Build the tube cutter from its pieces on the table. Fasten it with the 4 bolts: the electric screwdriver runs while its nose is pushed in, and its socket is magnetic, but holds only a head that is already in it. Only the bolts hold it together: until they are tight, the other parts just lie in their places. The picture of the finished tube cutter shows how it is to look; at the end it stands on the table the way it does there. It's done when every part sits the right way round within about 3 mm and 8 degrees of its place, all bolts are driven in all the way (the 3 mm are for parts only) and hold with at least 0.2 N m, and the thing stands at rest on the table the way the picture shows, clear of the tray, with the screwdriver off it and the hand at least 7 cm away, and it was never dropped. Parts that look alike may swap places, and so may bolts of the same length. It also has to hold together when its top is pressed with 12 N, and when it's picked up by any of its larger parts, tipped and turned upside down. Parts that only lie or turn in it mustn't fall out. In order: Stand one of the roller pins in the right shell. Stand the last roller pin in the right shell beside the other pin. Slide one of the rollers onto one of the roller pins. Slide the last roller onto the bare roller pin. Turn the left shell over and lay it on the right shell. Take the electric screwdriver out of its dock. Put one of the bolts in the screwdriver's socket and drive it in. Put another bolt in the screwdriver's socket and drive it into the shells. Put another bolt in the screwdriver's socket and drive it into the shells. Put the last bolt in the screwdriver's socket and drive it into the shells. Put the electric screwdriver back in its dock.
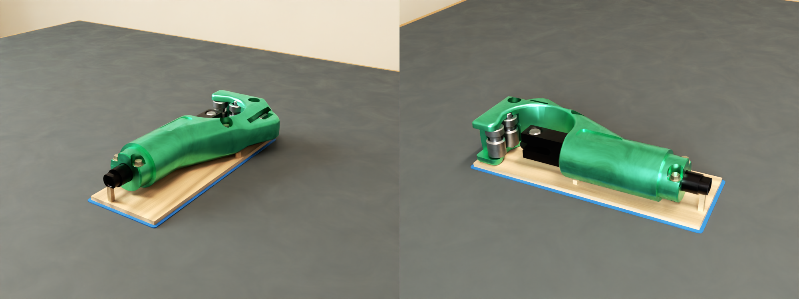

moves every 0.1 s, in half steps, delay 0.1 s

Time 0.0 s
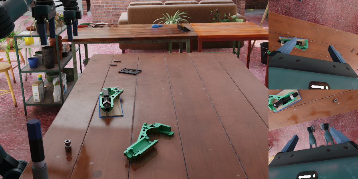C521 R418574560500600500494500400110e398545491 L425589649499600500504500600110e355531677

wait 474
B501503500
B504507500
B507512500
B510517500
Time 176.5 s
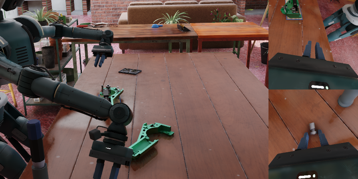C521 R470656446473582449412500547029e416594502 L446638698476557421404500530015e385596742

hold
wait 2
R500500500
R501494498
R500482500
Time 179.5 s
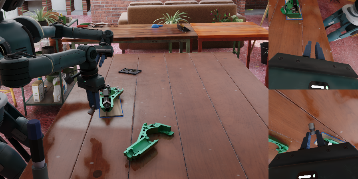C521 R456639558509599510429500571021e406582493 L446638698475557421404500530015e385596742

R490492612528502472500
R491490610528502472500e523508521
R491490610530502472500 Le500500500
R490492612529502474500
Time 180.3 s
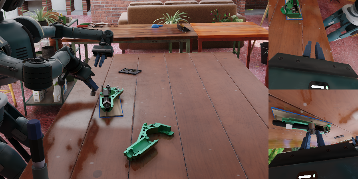C521 R452636605546577545432499573021e419589505 L446638698475557421404500530015e385596742

R489482593523502476500
R488484572519502480500
R491490549513502487500e516524539
R495494531509500491500
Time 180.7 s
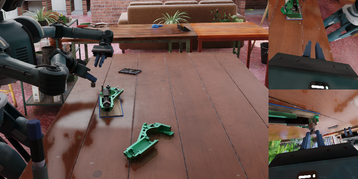C521 R449632623558561554432499574021e427599519 L446638698475557421404500530015e385596742

R499498515504500496500
hold
hold
hold
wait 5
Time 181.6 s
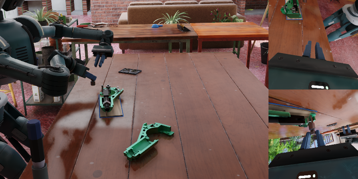C521 R449632626560558556433498574021e428601522 L446638698476557421404500530015e385596742

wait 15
R508500506
R518502518
R530504529
R541504539
R540506536
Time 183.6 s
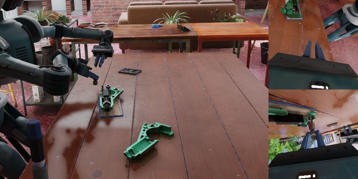C521 R452632629560558556433498574021e429601525 L446638698476557421404500530015e385596742

R528510525
R514514512
R505514503
R500512500e502502501
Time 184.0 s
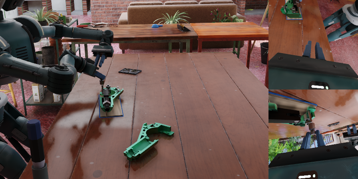C521 R459634635560558556433498574021e431602530 L446638698475557421404500530015e385596742

R498508499
R498506499
hold
hold
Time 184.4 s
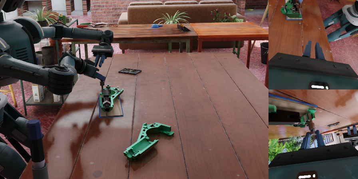C521 R459635635560557556432498574021e431602530 L446638698476557421404500529015e384597742

hold
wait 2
R500498500497500501500
R498492499
hold
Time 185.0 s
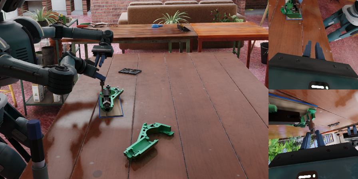C521 R459635635560558556432499574021e431602530 L446638698476557421404500530015e384597742

hold
R500502500
R502506501
R502508501
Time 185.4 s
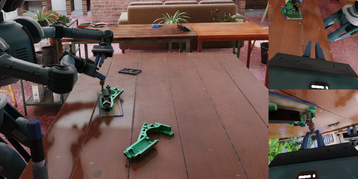C521 R459635635560558556432499574021e431601531 L446638698475557421404500530015e384597742

R500508500
hold
hold
hold
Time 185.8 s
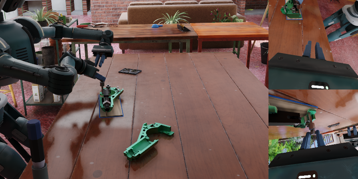C521 R459636635560558556432499574021e431603531 L446638698476557421404500530015e384597742

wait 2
R500502500
R501506498
R501512498
R500516500
R499522502
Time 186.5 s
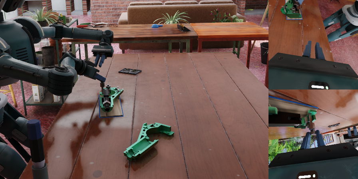C521 R459637635560558556432499574021e430603530 L446638698476557421404500530015e384597742

R500524500
R501526498
R501526498
R501524498e496508500
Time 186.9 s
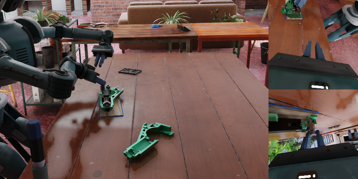C521 R459642635560557556432499573021e430607530 L446638698476557421404500530015e384597742

R501518498
R501512498
R500508500
hold
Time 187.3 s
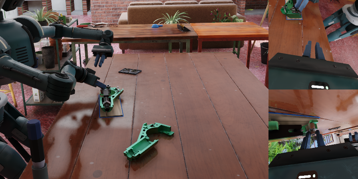C521 R459646635560557556432499573021e429609530 L446638698475557421404500530015e385596742

hold
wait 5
R501502498500500500508
hold
R503500499500500500514
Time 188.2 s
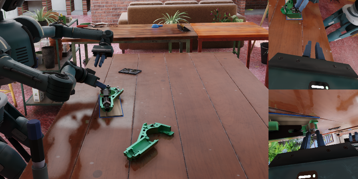C521 R459646635560557556432499573021e429609531 L446638698476557421404500530015e385596742

R501500498499500502506
R498496499500500500500
R496494496
R489492490
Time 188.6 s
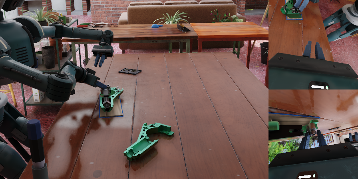C521 R459646635560557556432499574027e429609530 L446638698476557421404500530015e385596742

R480484481
R472472472
R463458463e497472467
R462452460
